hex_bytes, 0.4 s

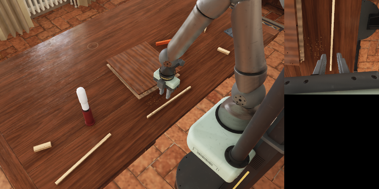R 104 865 714, 0 100 0, 73 0 -68, 27. Base. Camera 963, 0 77 63, 100 0 0

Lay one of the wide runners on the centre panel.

685800A678067EF96DC19800800800
